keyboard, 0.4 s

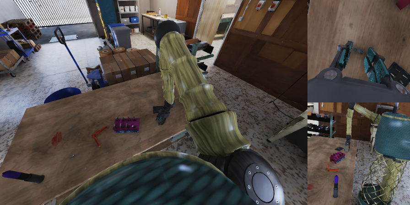R 58 822 528, -30 94 -14, -44 0 90, 44. Base. Head -27 47. Camera 1616, 0 73 68, 100 0 0

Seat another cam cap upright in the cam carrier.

> d4 f8 w2 i7 l14
